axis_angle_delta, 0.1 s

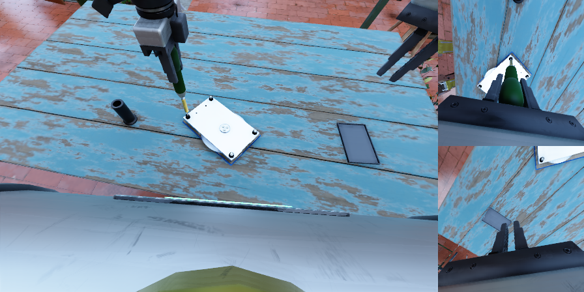R 381 -299 1033, 0 0 -100, 65 76 0, 13. L 421 131 976, 0 -1 -100, 100 -10 1, 34. Base. Head 4 64. Camera 102 4 1242, 44 3 -90, 7 -100 0

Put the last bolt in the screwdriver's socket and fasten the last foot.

right position: 0.0 0.0 0.0
left position: 0.0 -0.1 0.2; rotation: -1.00 0.02 -0.04 0.1; gripper: 0.0
base: 0.0 0.0 0.0
